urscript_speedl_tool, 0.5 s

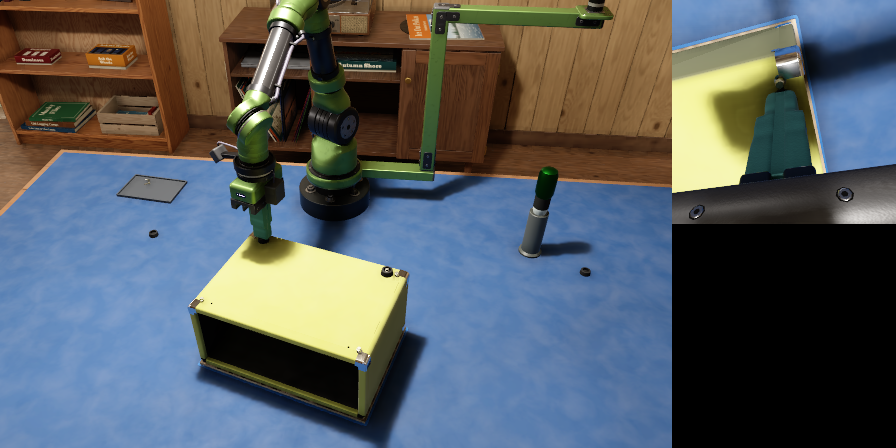R -143 643 820, 0 100 0, 44 0 90, 0. Camera 814, -1 61 79, 100 1 0

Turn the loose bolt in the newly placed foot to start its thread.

speedl(in_tool([-0.001, -0.002, 0.000, 0.00, -0.01, 1.91]), a=5)
rq_move(255)
